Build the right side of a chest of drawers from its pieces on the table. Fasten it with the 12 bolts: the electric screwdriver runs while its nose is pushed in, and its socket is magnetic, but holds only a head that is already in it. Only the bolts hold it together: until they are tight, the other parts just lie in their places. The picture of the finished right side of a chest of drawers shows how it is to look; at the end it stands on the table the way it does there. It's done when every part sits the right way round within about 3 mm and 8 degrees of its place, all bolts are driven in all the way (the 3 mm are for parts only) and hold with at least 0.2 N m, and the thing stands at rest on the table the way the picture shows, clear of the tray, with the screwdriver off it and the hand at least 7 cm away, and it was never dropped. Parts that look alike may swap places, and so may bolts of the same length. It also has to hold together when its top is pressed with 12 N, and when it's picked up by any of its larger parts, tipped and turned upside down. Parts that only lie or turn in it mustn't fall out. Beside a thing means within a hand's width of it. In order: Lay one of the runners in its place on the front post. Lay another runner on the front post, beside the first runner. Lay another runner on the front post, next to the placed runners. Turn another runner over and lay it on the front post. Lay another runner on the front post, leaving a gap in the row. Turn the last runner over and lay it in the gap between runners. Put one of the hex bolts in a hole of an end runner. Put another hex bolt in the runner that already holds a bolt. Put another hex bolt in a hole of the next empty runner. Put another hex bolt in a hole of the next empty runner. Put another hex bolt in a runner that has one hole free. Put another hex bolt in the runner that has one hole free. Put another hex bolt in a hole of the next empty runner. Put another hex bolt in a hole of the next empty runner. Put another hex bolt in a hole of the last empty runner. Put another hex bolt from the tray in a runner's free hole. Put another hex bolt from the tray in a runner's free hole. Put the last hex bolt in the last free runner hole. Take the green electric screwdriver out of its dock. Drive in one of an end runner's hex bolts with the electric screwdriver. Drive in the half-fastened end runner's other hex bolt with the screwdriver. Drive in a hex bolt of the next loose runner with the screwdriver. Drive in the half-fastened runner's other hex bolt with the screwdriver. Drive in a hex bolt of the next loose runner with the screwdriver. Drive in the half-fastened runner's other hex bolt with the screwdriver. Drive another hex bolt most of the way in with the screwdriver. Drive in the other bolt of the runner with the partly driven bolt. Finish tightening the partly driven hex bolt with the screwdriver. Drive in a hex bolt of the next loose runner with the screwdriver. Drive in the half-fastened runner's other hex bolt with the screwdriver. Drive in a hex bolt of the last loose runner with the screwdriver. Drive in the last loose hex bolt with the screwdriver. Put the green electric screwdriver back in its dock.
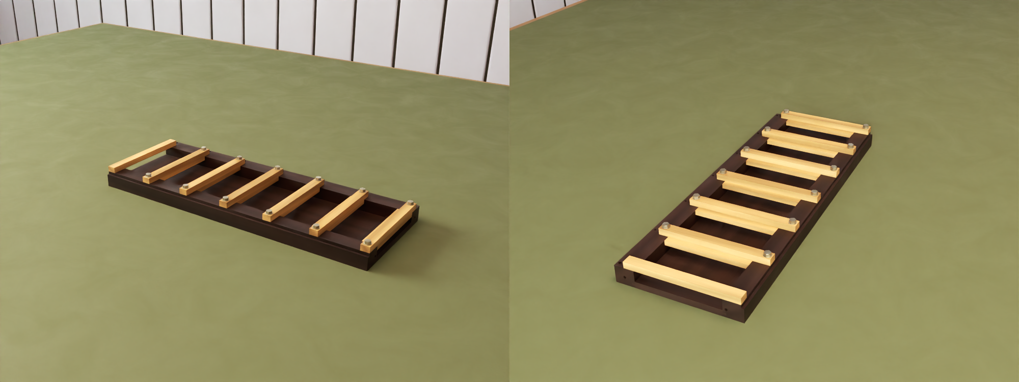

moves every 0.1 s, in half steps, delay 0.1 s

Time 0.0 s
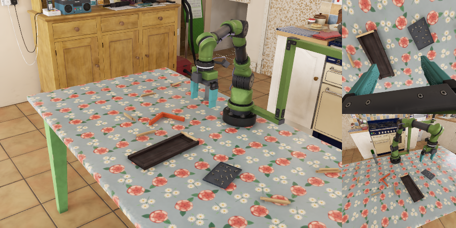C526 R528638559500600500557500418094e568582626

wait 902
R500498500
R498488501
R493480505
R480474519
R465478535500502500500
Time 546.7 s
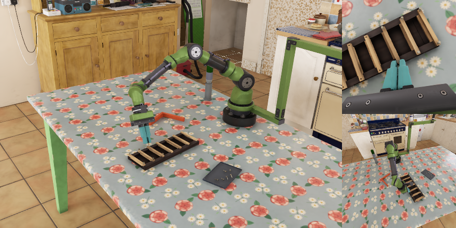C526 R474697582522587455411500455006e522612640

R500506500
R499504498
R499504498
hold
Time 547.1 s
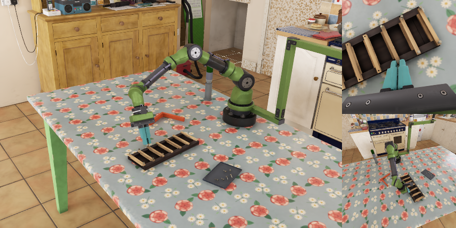C526 R474698581522587455411500455006e522612639

R500504500
R503506501
R503506501
hold
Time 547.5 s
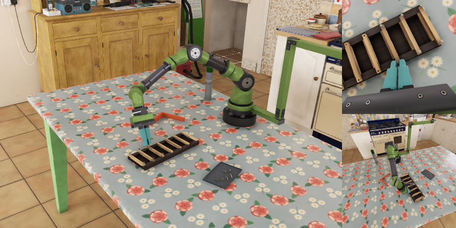C526 R474699581522587455411500455006e522613639

hold
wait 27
R500500500500498500514
hold
R500500500500500500507
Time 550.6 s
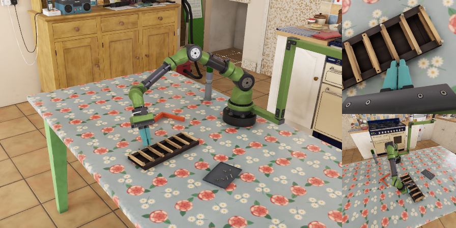C526 R474699581523587456411500454006e522613639

hold
hold
hold
hold
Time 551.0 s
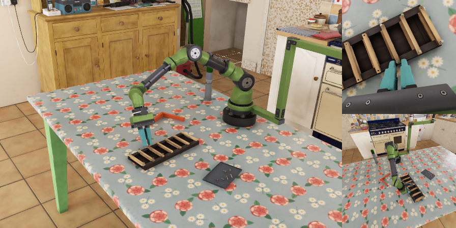C526 R474699581523587456411500454013e522613639

hold
hold
hold
hold
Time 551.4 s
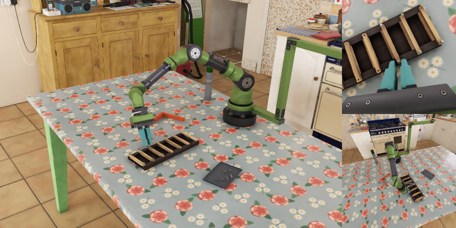C526 R474699581523587456411500454013e522613639

hold
hold
hold
hold
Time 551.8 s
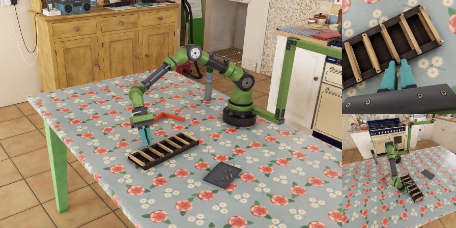C526 R474699581523587456411500454013e522613639

hold
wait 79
R502492499
R503484497
R515470489503500501500e513480499
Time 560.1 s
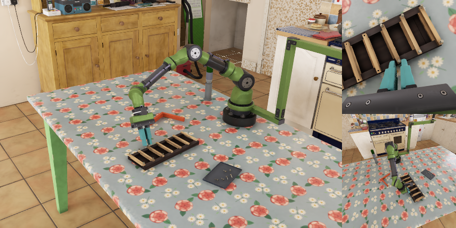C526 R474699581523587455411500454013e522613639

R530460479507500501500
R551456461510500502500
R570460446514498503514
R581468435517498504500
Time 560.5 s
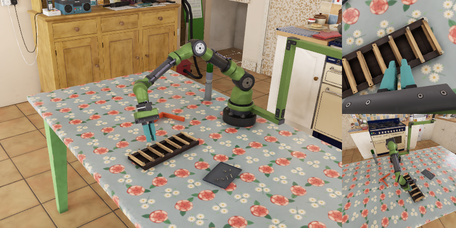C526 R480691577522589459411501454013e527606637

R586476431518498506500
R586484431518498506500
R584492432517498504500
R584498432517498504500
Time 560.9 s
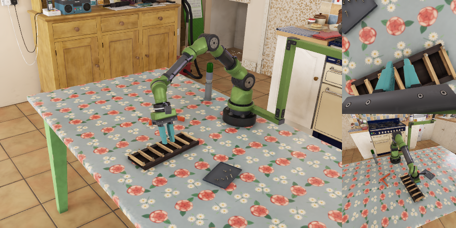C526 R499685562519594471412503453027e539598627

R587500433518498506500
R589502434518500506500
R588506436518500506500
R585512435517498504500e536522448
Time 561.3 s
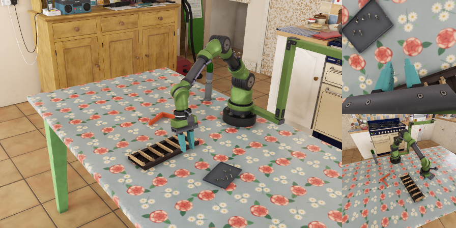C526 R518685548515598484412506453027e550597615

R585518433517498504500
R583526434515498504500
R584534436515498504500
R569540447512498503500
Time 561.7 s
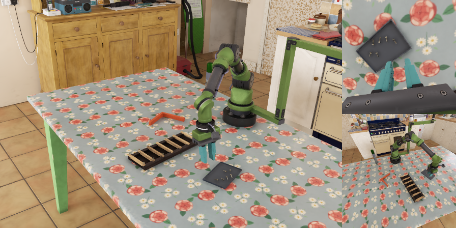C526 R536689534512599497412509453027e558604603

R553542460510498502500
R531538476507500501500
R516530487
R507520495
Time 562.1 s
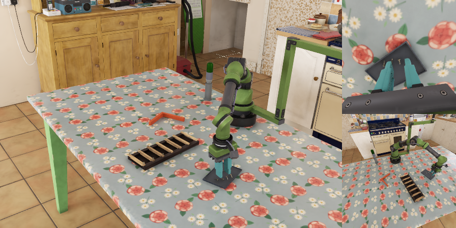C526 R548698526510599505413511453027e564615593

R503512497
R501508497
hold
R500500500
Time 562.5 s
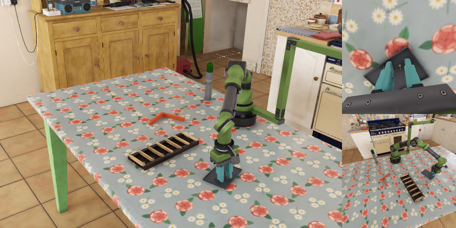C526 R549701525510599505412511453027e564617592

hold
R500500500501500502500
hold
hold
hold
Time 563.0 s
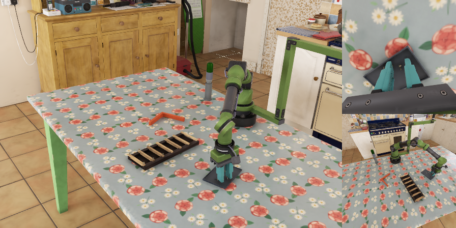C526 R549701525509599505412511453027e565617591

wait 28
R500500500500500500486
hold
hold
hold
hold
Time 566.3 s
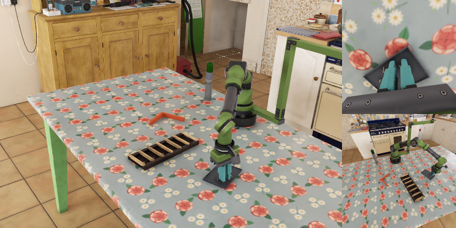C526 R549701525509599505412510453013e565617591

hold
R500502500
R500508500500498500500
R500514500
R502512499
R501508497
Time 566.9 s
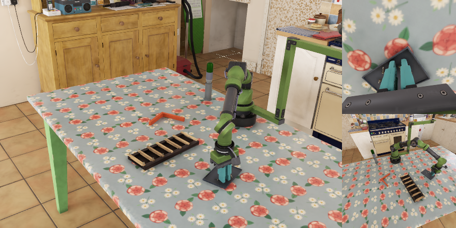C526 R549703525509599506413510452013e565617591

hold
hold
R501500502500498500487
hold
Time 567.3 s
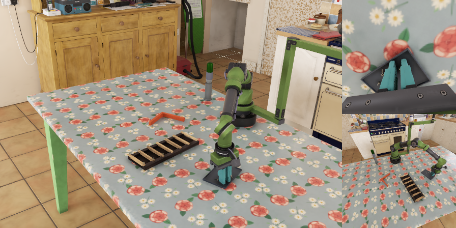C526 R549704524509599505413511452013e565618591

hold
hold
hold
hold
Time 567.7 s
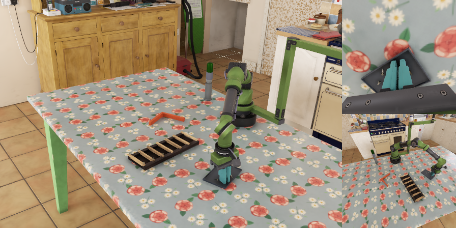C526 R549704525509599506413511451006e565618591

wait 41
R498492501500498500500
R496484502501494502500
R492476508501482506500
R490474513501470508500
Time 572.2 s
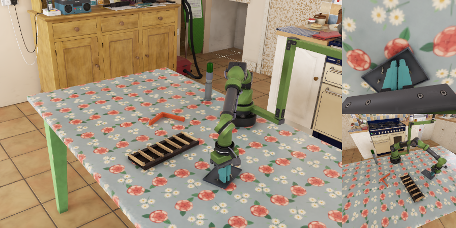C526 R549702525508599506414510450006e565617591

R484474520503458512500
R482476525506450515500
R479478526508446514500
R477482527511444515500
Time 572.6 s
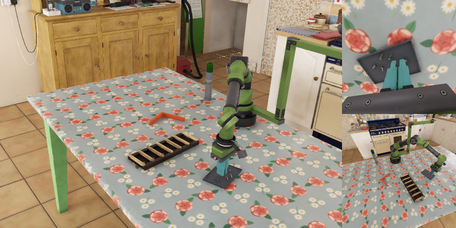C526 R546696529498600508432505427006e567611594

R476486525511444515500
R478488525513444514500
R476488525516446513500e501484513
R476488525519446514500
